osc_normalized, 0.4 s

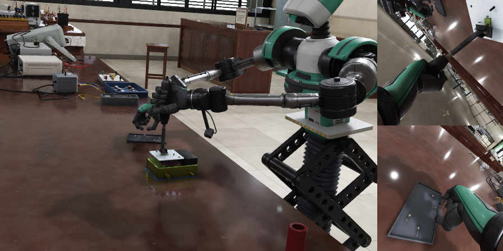R 578 -323 21, 5 3 -100, 90 -43 3, 2, tips 18 35 107, 18 59 108, 6 44 74, -10 41 66, -21 39 60. L 700 64 216, 99 -8 -9, 10 99 14, 0, tips 35 -64 103, 21 -39 65, 5 -38 66, -10 -34 61, -22 -33 59. Base. Camera 1105 1400 540, -37 -89 -26, -93 36 8

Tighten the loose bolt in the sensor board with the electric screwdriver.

[0.000, 0.000, 0.000, 0.000, 0.000, 0.000, 0.96, 0.000, 0.000, 0.000, 0.000, 0.000, 0.000, 0.000, 0.000, 0.000, 0.000, 0.000, 0.000, 0.000, 0.000, 0.000, 0.000, -0.003, -0.005, 0.000, 0.000, 0.000, 1.00, 0.000, 0.000, 0.000, 0.000, 0.000, 0.000, 0.000, 0.000, 0.000, 0.000, 0.000, 0.000, 0.000, 0.000, 0.000, 0.000, 0.000, 0.000]
